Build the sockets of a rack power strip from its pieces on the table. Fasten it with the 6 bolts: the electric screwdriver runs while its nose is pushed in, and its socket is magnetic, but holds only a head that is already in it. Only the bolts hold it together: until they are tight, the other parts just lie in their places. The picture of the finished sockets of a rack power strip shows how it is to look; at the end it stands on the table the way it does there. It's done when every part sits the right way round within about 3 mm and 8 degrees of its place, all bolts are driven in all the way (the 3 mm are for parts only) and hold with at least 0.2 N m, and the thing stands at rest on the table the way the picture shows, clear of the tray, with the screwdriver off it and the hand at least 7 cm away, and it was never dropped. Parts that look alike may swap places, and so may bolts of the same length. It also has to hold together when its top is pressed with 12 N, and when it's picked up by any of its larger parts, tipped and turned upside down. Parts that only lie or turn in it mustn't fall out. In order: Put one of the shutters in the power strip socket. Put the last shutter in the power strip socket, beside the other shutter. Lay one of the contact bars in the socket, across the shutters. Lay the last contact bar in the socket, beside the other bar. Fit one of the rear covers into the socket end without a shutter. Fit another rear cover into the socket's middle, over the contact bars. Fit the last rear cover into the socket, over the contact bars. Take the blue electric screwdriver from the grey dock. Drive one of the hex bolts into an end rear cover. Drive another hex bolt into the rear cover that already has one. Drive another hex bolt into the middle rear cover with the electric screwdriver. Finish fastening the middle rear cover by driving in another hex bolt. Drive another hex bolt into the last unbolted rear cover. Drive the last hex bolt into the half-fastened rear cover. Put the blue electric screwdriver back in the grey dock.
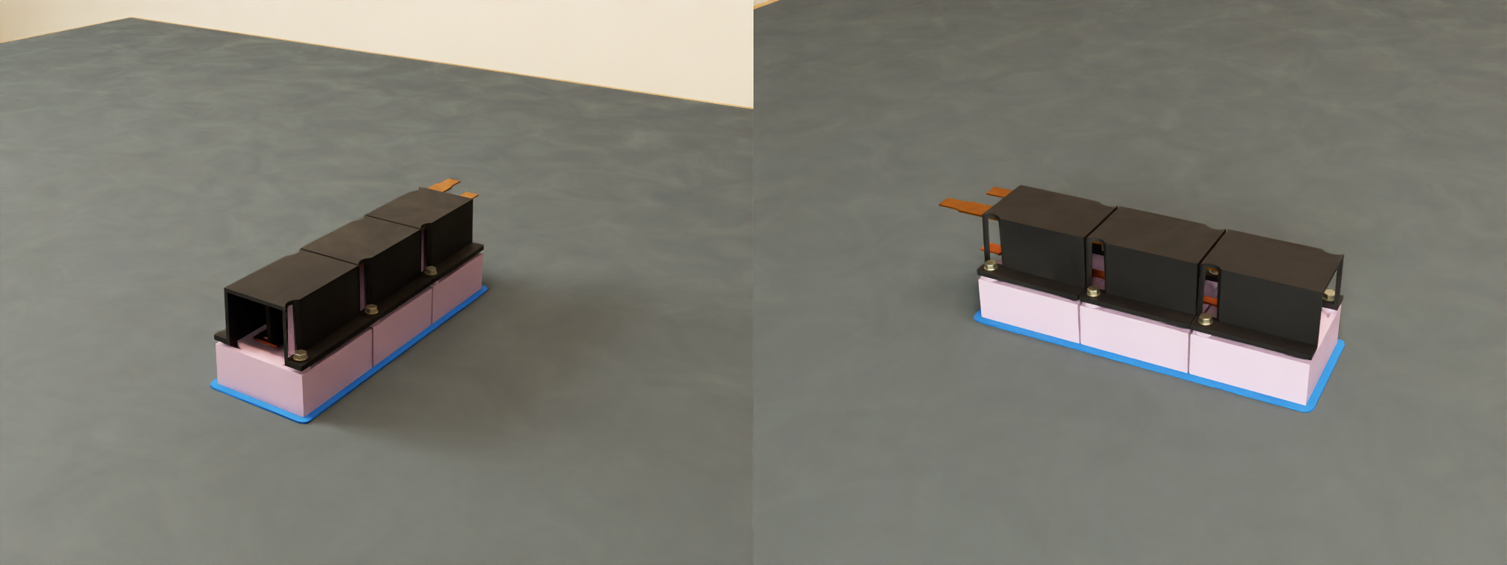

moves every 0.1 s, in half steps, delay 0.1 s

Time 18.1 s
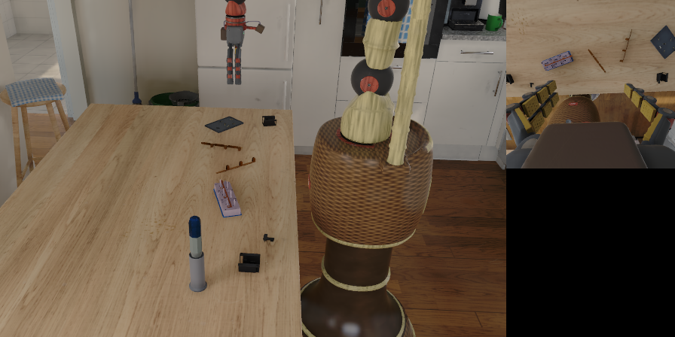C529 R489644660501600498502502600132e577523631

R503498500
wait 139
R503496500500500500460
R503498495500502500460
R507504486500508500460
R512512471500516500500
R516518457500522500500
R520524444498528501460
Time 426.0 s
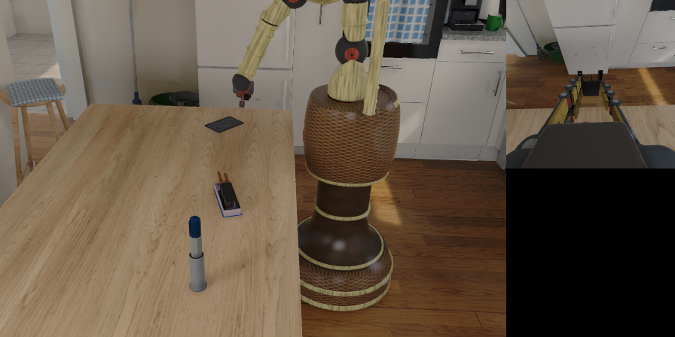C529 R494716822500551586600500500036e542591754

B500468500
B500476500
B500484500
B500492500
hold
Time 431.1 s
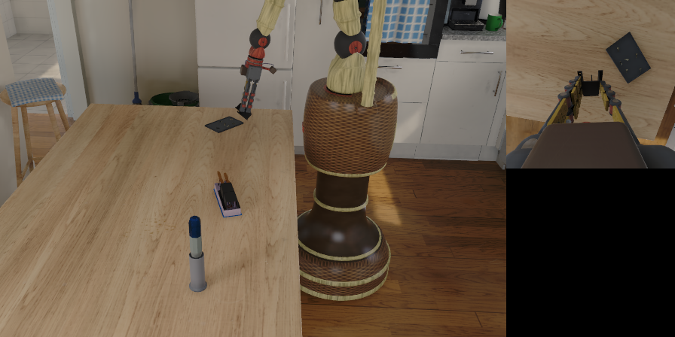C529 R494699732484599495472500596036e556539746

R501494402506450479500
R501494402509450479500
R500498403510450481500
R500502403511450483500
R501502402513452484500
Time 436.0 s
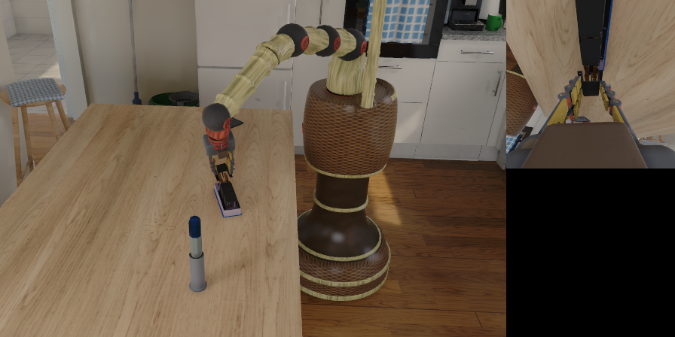C529 R479711620502587550406518473036e537612669

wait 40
R503502503498500501500
R504506502
R504508502
R503506503
R503504503
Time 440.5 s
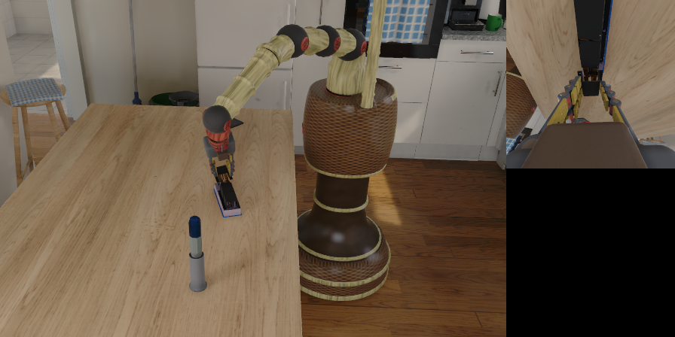C529 R479713620502587549405518473036e537613669

R503500503
hold
hold
R505496503
hold
hold
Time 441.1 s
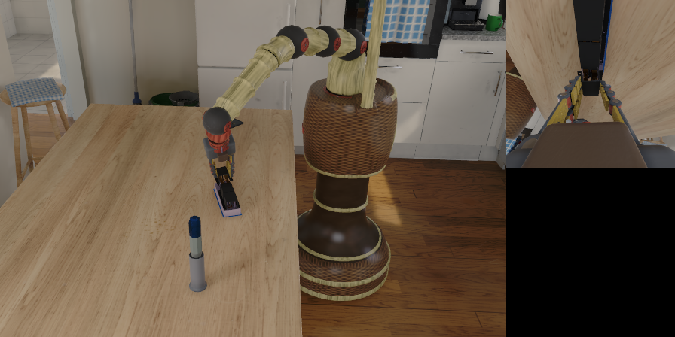C529 R480714620502587549405518473036e537613669

R504494505
hold
hold
R503496503
hold
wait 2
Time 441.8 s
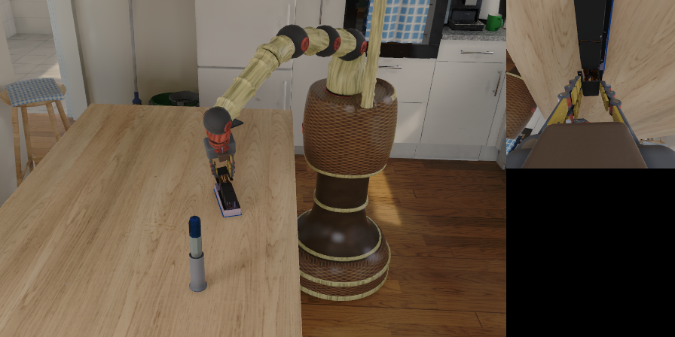C529 R480713620502587549405518473036e538613669

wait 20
R504496505
R505496506
hold
hold
hold
hold
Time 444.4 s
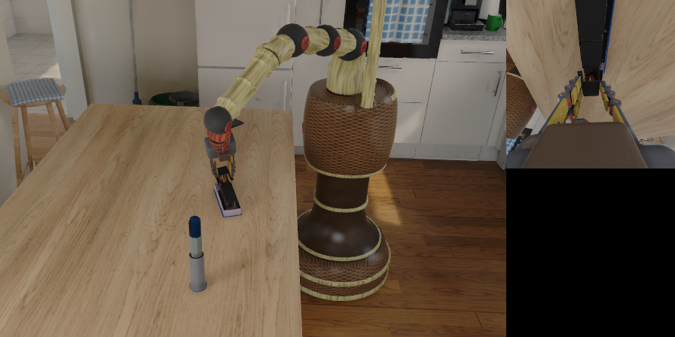C529 R480713621502587549405518473036e538612669

hold
hold
hold
hold
hold
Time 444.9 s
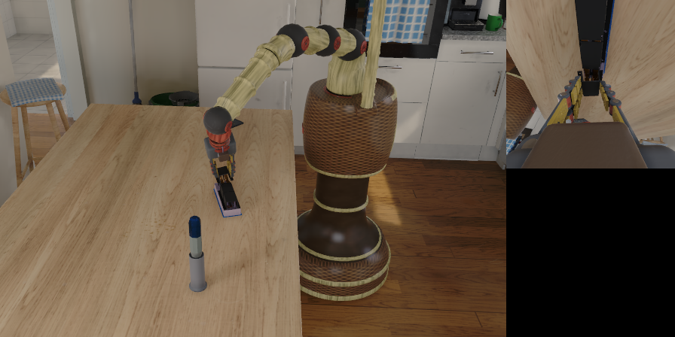C529 R480713621502587549405518473036e538612669

hold
hold
hold
hold
hold
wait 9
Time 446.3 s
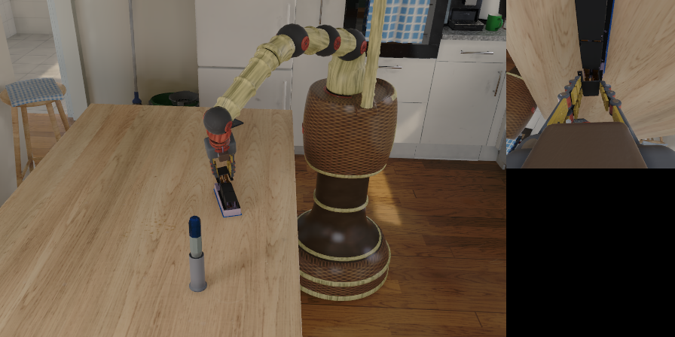C529 R480713621502587549405518473036e538612669

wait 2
R504502502501500504500
R504512502501500510500
R507518502502500514500
R508516501501500520500
R510510499501500520500
R508504501500500516500
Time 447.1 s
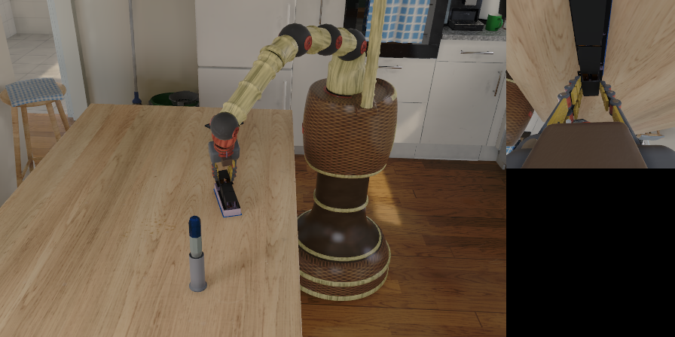C529 R481718620492586550404507473036e542610667

hold
R501498502500500503500
hold
hold
hold
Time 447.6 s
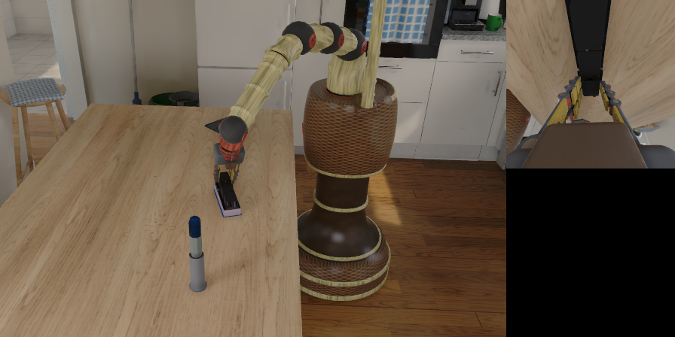C529 R481719620487585551404502473036e543610666

hold
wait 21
R505496503
hold
R503498503
R503500503
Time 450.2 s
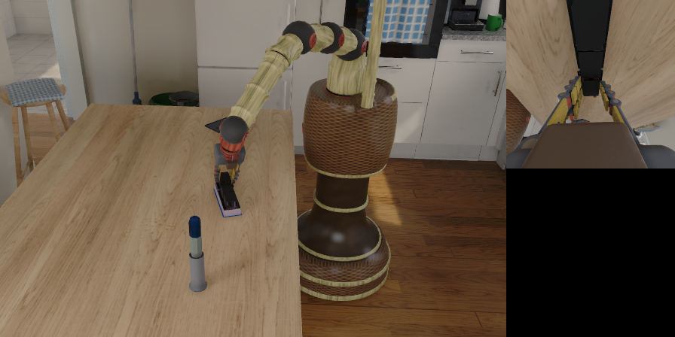C529 R481719620487585551404502473036e543609666

R501500502
R501500502
R501500502
R503496503
hold
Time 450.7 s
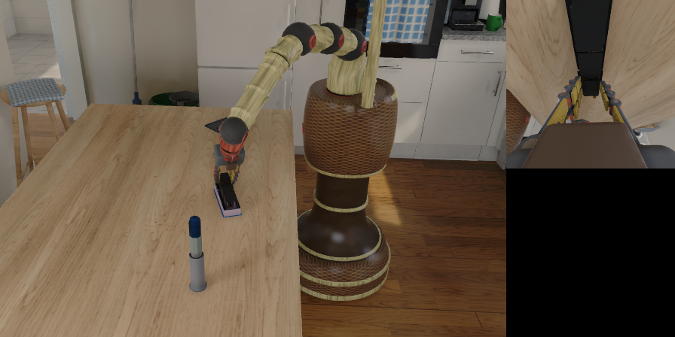C529 R481719620488585551404502473036e543610666

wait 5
R503496503500500500515
R503496503500500500504
hold
R500498503
hold
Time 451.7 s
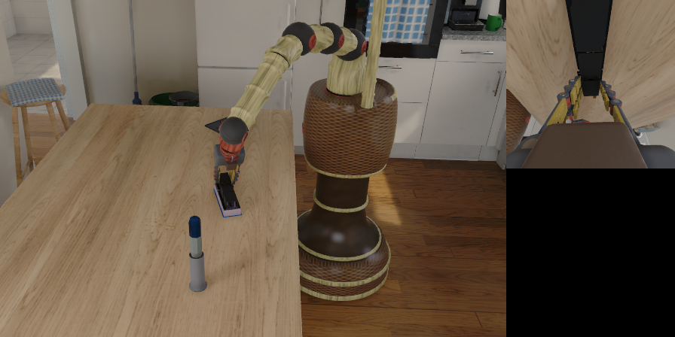C529 R481719620488585551404502473040e543610666

R501498504
hold
R498496504
R497496503
R498496501
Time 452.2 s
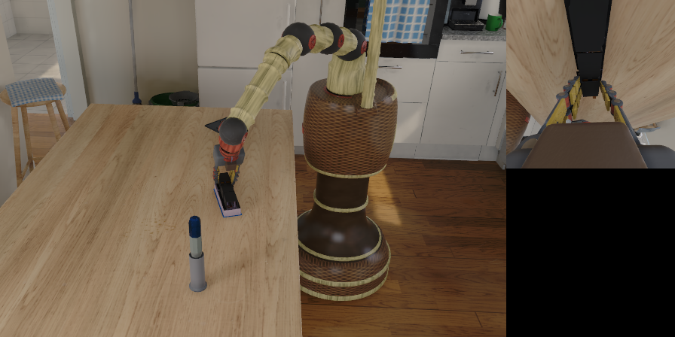C529 R480720620488585551404502473041e542611666

R503496500
R508496501
R511496504
R508496506
R502496506
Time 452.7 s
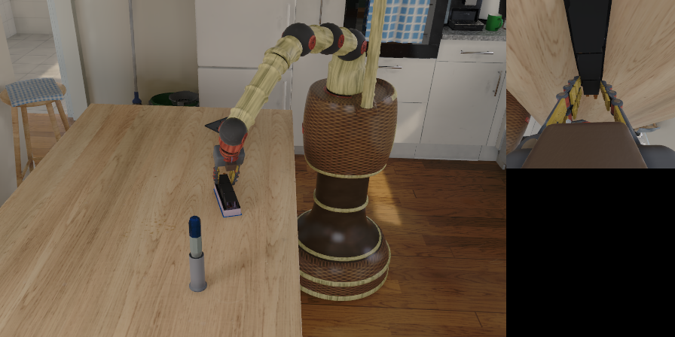C529 R481720620488585551404502473041e543610666

R497496503
R496496501
R497496500
R501496502
R505494503
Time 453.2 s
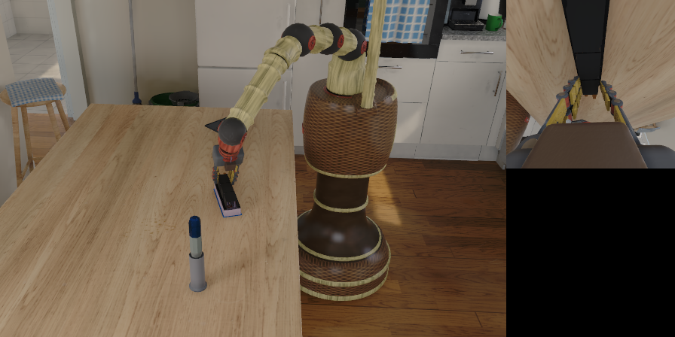C529 R480720620488585551404502473041e542611666

hold
R505494503
R504496502500500500495
hold
hold
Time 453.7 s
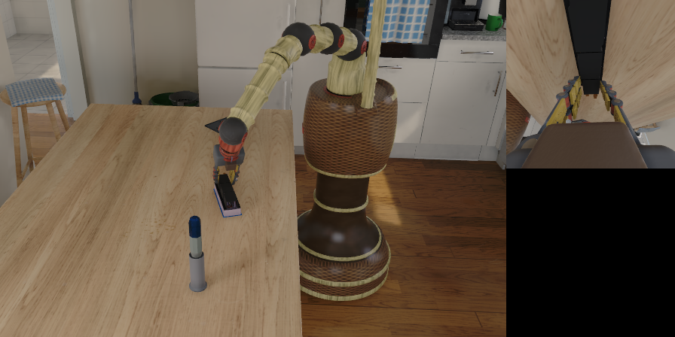C529 R481720620488585551404502473041e542611666

R503496503498500501505
hold
hold
hold
hold
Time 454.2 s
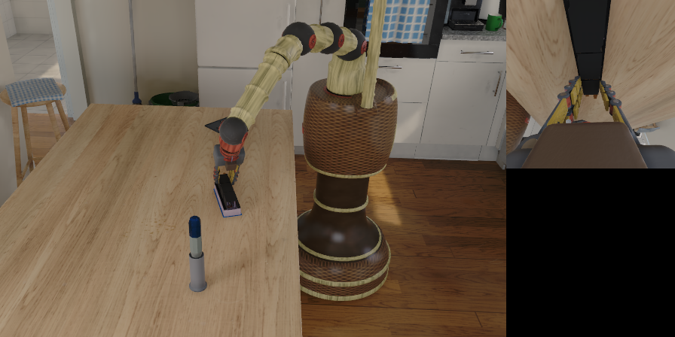C529 R481720620487585550404501473037e543610666

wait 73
R500498503
hold
hold
R503498503500500500500
hold
